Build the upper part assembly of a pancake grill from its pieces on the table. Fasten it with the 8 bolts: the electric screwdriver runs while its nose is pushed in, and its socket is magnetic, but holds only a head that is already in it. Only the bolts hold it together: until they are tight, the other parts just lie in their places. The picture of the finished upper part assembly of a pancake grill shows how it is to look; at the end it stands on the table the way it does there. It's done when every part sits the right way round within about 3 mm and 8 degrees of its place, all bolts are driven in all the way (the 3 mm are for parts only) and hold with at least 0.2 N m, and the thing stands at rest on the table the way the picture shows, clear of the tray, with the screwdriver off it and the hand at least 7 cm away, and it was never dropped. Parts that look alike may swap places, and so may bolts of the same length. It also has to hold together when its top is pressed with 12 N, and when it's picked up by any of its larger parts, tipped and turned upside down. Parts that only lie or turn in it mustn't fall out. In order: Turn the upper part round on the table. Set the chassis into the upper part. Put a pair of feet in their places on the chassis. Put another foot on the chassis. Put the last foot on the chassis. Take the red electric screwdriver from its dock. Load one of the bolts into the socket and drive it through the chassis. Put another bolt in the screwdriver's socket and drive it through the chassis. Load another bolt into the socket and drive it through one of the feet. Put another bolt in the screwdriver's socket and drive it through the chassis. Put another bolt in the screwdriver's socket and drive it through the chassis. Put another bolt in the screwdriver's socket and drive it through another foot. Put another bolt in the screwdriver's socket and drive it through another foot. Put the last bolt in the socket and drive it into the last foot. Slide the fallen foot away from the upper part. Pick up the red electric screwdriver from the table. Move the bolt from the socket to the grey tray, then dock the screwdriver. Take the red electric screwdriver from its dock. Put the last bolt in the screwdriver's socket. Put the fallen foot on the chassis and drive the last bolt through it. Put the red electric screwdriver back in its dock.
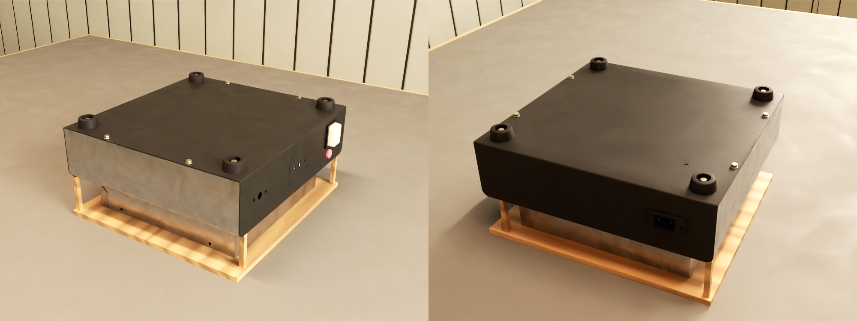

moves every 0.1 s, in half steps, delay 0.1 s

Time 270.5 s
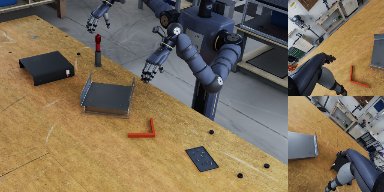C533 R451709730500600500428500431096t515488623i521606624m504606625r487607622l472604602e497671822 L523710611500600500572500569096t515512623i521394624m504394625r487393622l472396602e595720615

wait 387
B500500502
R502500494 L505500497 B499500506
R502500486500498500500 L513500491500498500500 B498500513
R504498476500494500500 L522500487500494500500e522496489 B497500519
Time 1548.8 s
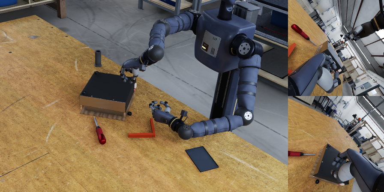C533 R495728626492598515408487536014t515532624i523561625m506561625r490540566l479539559e534686690 L534757627488483598599500512003t518466606i518440608m506457574r490460566l479461560e639760609

hold
hold
hold
hold
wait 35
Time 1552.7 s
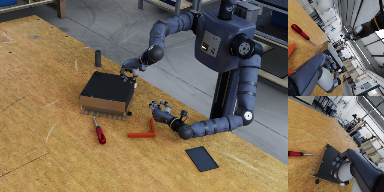C533 R495728626492598515408487536014t515532624i523561625m506561625r490540566l479539559e534686690 L534757627488483598599500512003t518466606i518440608m506457574r490460566l479461560e639760609

hold
hold
hold
hold
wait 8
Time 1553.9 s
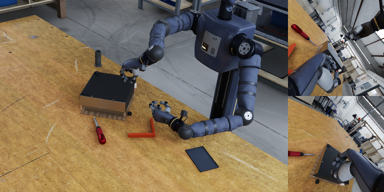C533 R495728626492598515408487536014t515532624i523561625m506561625r490540566l479539559e534686690 L534757627488483598599500512003t518466606i518440608m506457574r490460566l479461560e639760609

hold
hold
hold
hold
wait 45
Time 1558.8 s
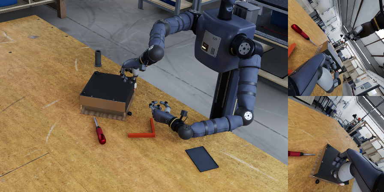C533 R495728626492598515408487536014t515532624i523561625m506561625r490540566l479539559e534686690 L534757627488483598599500512003t518466606i518440608m506457574r490460566l479461560e639760609

hold
hold
hold
hold
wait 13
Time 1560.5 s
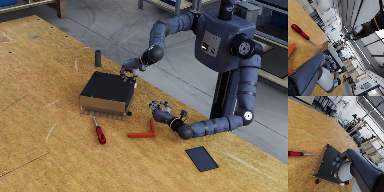C533 R495728626492598515408487536014t515532624i523561625m506561625r490540566l479539559e534686690 L534757627488483598599500512003t518466606i518440608m506457574r490460566l479461560e639760609

hold
hold
hold
hold
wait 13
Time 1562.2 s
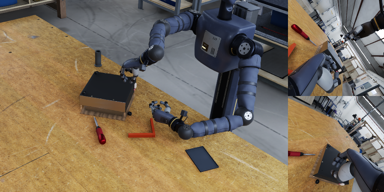C533 R495728626492598515408487536014t515532624i523561625m506561625r490540566l479539559e534686690 L534757627488483598599500512003t518466606i518440608m506457574r490460566l479461560e639760609

hold
hold
hold
hold
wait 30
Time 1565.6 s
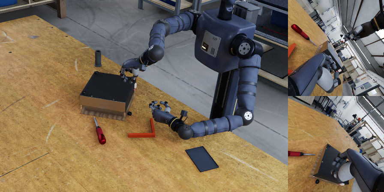C533 R495728626492598515408487536014t515532624i523561625m506561625r490540566l479539559e534686690 L534757627488483598599500512003t518466606i518440608m506457574r490460566l479461560e639760609

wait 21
Lt500503505i499496506m499500504
Lt500515514i499482515m499495522
Lt500530518i501467517m498472544
Lt500539511i506462508m499448544
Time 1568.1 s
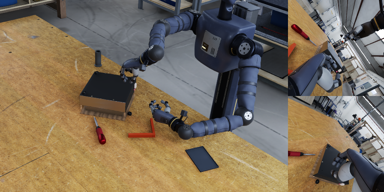C533 R495728626492598515408487536014t515532624i523561625m506561625r490540566l479539559e534686690 L534757627488483598599500512018t518475616i517428620m506456589r490460566l479461560e639760609

Lt498529504i505476502m499445527
Lt498516499i504490499m503465507
Lt498507498i502495499m502483500
Lt499503499
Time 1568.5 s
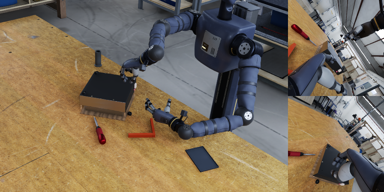C533 R495728626492598515408487536014t515532624i523561625m506561625r490540566l479539559e534686690 L534757627488483598599500512096t516510624i523396625m505399626r490460566l479461560e639760609

hold
hold
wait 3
R500496500
R500490500
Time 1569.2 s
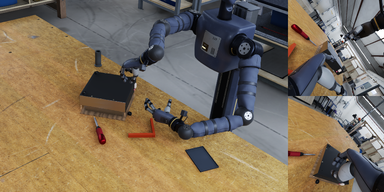C533 R495728626492598515408487536014t515532624i523561625m506561625r490540566l479539559e534686690 L534757627488483598599500512096t515512623i524395625m506394625r490460566l479461560e639760609

R496482507498498499500 L500498500
R489478516498494499500 Lt500499500i500501500m500501500
R478480533499490498500 L498496501501500498500t500497501i500502501
R470484550497484495500e428478572 L495494503497498495500t500488503i500507501m500508500r500500499l500500498
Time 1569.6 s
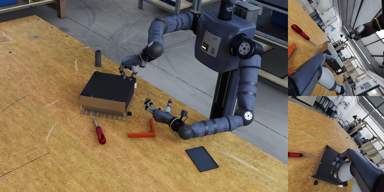C533 R494724628491599514407487533014t515532624i523561625m506561625r490540566l479539559e531684692 L534756627488483598599500512096t515511623i523398625m506394625r490460566l479461560e639760609

R461494566495478495500 L493494504494492490500t500477504i500510502m500513501r500500497l501500497
R455504581493474494500 L490496508492488483500t501465503i499517502m500519500
R451512586493472494500e422502624 L487504511490486476500t501472501i499514501r500500497l501499497
R448512585494472492500 L483508510487484473500t501473496i499515499m500514498r500500497
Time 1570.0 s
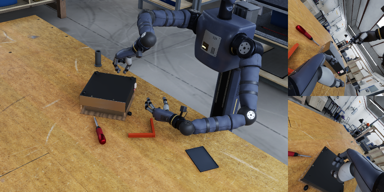C533 R485724643493599509402492517014t515532624i523561625m506561625r490540566l479539559e514682712 L532756628480489597598491519057t516484628i523412628m506411626r490460563l479461557e641758607

R448510583494472492500 L483512510487484472500t501486495i500513497m500510498l500500498
R451508582493470494500 L483512510487482472500t499506498i501500498m500504500r500500505l500501504
R454506578493472494500e473508613 L482512512485482471500t499507500i501491499m500505501r500500505
R458506571495476495500 L480512513485482471500t499504501i501497500m500510501
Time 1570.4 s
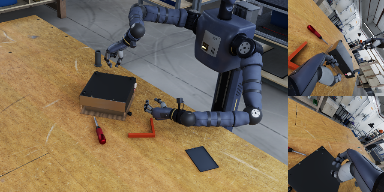C533 R474726660496600503400496496014t515532624i523561625m506561625r490540566l479539559e502684738 L528759630468504595591473532034t516471624i523422625m506421625r490460564l479461557e645751601

R466504555497482495500 L480512511485482471500t499492500i501511500m500511500
R478506535497488497500 L483512510486482469500t500496500i500508500m500509500e478424452
R489504518499494498500 L483512510488482470500t500496500i500506500m500505500
R496502507 L482512512487482472500t500497500i500506500m500505500
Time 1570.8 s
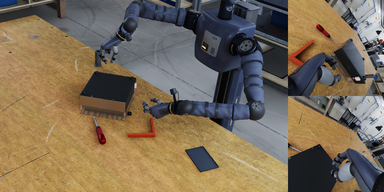C533 R468727670499600500401499484014t515532624i523561625m506561625r490540566l479539559e500686755 L523763632459522588578459547024t515468624i524427626m506433625r490460566l479461559e643738591

R499500502500500500500 L480512511487482472500i500506500m500505500
L478510511485482471500t500496500i500506500m500505500e457482499
L478512511486480469500t500496500i500506500m500505500
L476512512485480471500i500506500m500505500
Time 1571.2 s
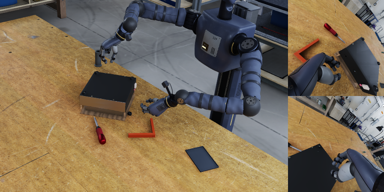C533 R468727671499600500401499484014t515532624i523561625m506561625r490540566l479539559e500686756 L519766634454540580561449561014t515465625i524433626m506439625r490460566l479461559e635730588

L478514513485482471500i500506500m500505500
L478512513485482471500i500506500m500503500
L478514513488482470500i500502500m500501500
L478514513487482472500t500495498i499503499m500502499
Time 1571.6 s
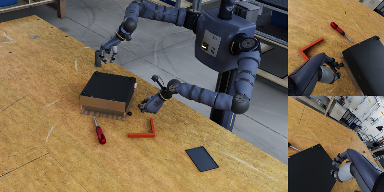C533 R468727671499600501401499484014t515532624i523561625m506561625r490540566l479539559e500686756 L514769637454557568541445573005t515462625i524441626m506444625r490460566l479461559e623730591

L480514513487484473500t499500500i500503500m501500500
L482512512488486476500t500501500i500503500m501500500
L486508506491488481500m500499501
L491506504493492488500
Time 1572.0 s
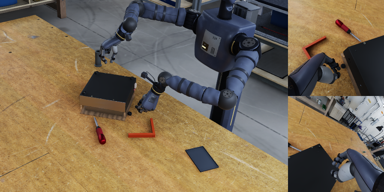C533 R468727671499600500401499484014t515532624i523561625m506561625r490540566l479539559e500686756 L510773638459571558521446581003t515462624i524444626m507444625r490460566l479461559e609728596

L495504503496496493500
Le492492500
L500500500
hold
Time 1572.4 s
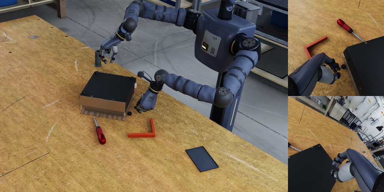C533 R468727671499600500401499484014t515532624i523561625m506561625r490540566l479539559e500686756 L509774639461574554516447583003t515462624i524444626m506444626r490460566l479461559e604727598

R500498500
hold
hold
hold
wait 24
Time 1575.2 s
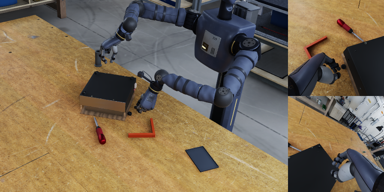C533 R468727671499600500401499484014t515532624i523561625m506561625r490540566l479539559e500686756 L509774639461574555517447583003t515462624i524444626m506444626r490460566l479461559e604726598

hold
L498502501
L493506502
L484510504
L478516504
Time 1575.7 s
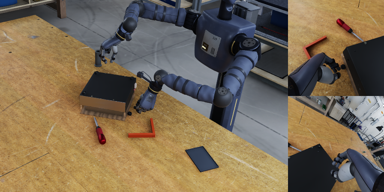C533 R468727671499600500401499484014t515532624i523561625m506561625r490540566l479539559e500686756 L508775639461574555517447583003t515462624i524444626m506444626r490460566l479461559e604727598

L474518505
L469518506
L471518507
L478518506
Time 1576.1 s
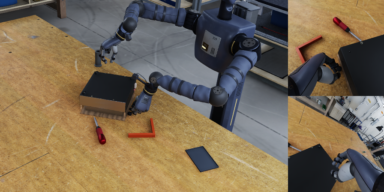C533 R468727671499600500401499484014t515532624i523561625m506561625r490540566l479539559e500686756 L502778640461574555517447583003t515462624i524444626m506444626r490460566l479461559e600728602

L485516502
L491514502
L496512501
L499510502
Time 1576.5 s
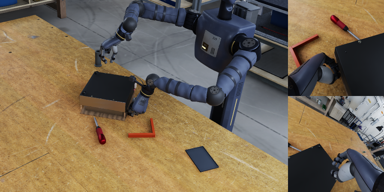C533 R468727671499600500401499484014t515532624i523561625m506561625r490540566l479539559e500686756 L499782641461574555517447583003t515462624i524444626m506445625r490460566l479461559e597730605

L504508501m500499500
L506508502
L510508501m500497501
L516508500m500496502
